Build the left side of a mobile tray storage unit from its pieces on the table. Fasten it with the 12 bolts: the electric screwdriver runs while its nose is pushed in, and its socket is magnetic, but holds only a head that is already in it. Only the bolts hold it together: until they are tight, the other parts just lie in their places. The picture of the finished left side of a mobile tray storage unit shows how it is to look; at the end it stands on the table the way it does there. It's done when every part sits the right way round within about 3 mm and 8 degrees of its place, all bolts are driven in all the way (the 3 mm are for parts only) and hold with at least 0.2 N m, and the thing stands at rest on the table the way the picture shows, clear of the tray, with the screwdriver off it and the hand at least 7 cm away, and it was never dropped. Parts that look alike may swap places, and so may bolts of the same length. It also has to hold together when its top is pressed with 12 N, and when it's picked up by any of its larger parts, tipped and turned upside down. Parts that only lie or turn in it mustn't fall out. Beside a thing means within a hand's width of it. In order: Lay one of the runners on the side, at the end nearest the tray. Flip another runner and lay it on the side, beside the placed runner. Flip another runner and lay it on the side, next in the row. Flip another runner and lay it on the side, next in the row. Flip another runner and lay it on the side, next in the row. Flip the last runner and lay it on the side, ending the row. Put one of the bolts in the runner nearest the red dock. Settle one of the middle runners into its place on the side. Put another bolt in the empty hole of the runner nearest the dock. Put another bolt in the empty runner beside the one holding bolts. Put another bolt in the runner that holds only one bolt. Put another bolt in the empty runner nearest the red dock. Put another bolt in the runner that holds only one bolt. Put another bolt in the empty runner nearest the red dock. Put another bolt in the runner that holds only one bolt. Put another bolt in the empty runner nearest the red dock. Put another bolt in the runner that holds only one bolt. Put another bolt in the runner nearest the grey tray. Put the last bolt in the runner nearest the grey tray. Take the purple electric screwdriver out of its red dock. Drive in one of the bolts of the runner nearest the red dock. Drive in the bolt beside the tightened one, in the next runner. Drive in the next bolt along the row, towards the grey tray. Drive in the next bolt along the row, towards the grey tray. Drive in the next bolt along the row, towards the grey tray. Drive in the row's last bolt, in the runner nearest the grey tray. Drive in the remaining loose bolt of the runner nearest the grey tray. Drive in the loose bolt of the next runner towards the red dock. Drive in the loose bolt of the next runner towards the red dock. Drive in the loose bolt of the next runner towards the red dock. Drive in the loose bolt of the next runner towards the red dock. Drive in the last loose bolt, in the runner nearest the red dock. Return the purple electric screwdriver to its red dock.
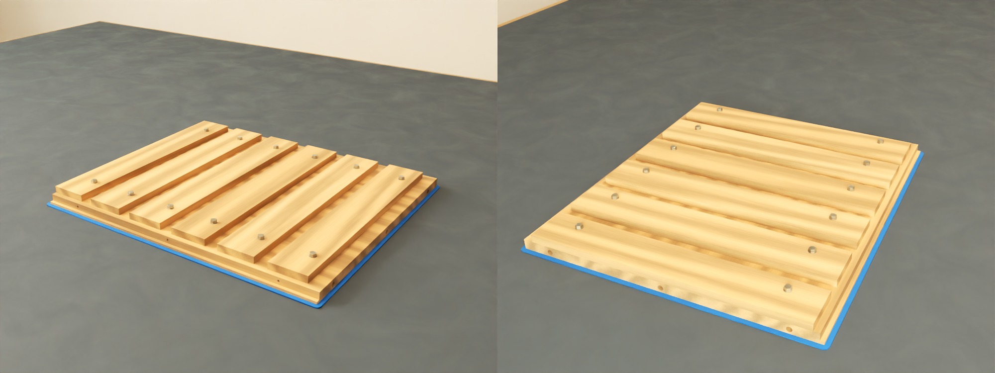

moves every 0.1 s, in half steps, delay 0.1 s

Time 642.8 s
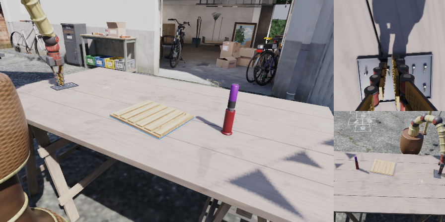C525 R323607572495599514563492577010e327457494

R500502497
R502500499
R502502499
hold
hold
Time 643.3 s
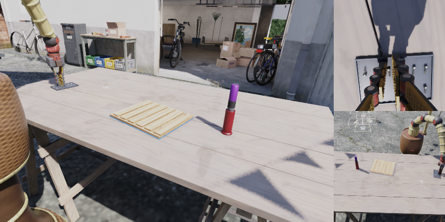C525 R324608572495599514563492577010e327458495

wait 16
R500496497500500500497
hold
hold
hold
hold
hold
hold
R502490499
R503480497
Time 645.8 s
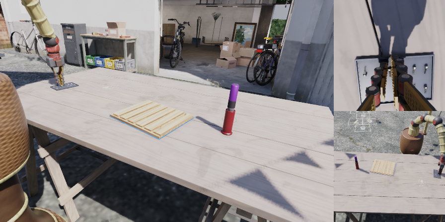C525 R323608572495599513563492577007e327458495

R508472491502500506500
R518474480506500513500
R528482472511502520500
R539486468515502524500
R542492463516500526500
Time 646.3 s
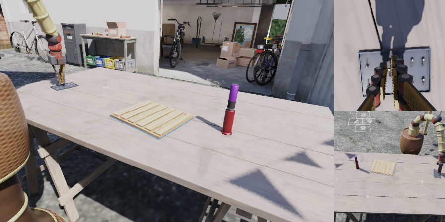C525 R326604569490598516564494577007e332453491

R544494462516500529500
R540498467516502526500
R537498472515502524500
R525502480512500518500
R515508487
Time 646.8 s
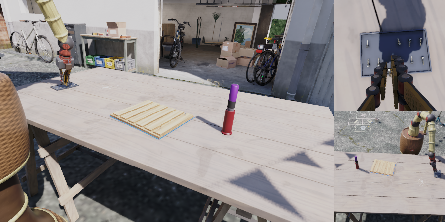C525 R336603561468590530566498575007e347453483

R506510495503500503500
hold
hold
hold
hold
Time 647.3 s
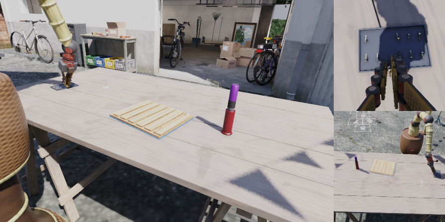C525 R339605559463586534566499575007e350456482

hold
hold
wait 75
R499500496
R498504494
R496506495
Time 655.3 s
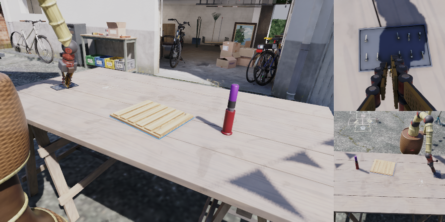C525 R339605559463586534566499575007e350456482

R497506497
R497504497
R499502496501500502500
R500500497
R499502496
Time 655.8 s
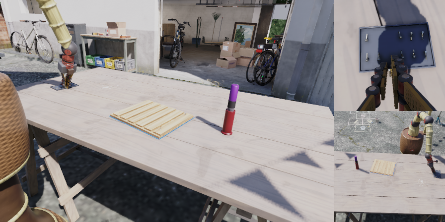C525 R338607559462586534566499575007e350457482

hold
hold
hold
hold
hold
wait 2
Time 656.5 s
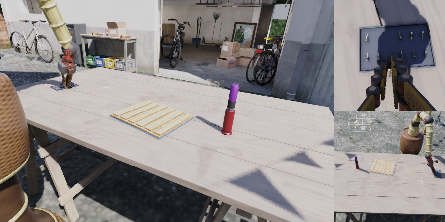C525 R338607559462586534566499575007e350458482

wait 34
R500502497500500500505
hold
hold
hold
hold
hold
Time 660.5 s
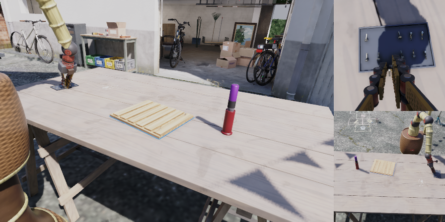C525 R339607559462586534566499575011e350458482

R499498496
R499490496
R499488496494498492500
R497488497483496483500
R494492499476496473500
